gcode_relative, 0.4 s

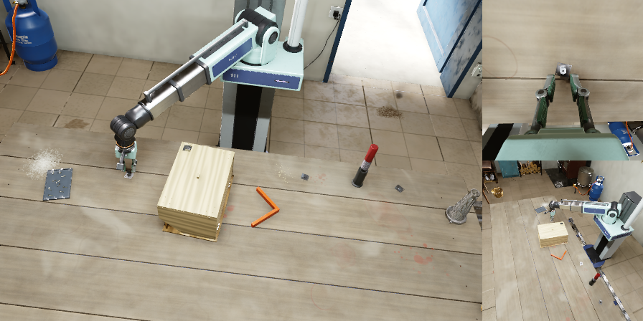R 558 -437 47, -1 -5 -100, 9 -99 4, 28. Base. Camera 1575 2 1339, -66 0 -75, -9 99 8

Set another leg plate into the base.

G91 G1 X-2.6 Y-2.2 Z1.6 A1.3 B0.2 C25.6 S27.6
